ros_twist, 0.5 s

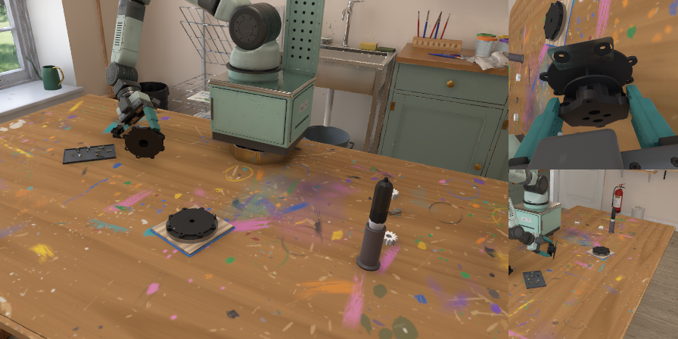R 240 -253 92, 45 70 -56, 24 -70 -68, 73. Camera 1057 463 545, -80 -37 -47, -43 90 3

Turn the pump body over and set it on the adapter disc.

twist: {linear: {x: 0.094, y: 0.079, z: 0.029}, angular: {x: -0.44, y: 0.54, z: -0.02}}
gripper: {position: 0.063}
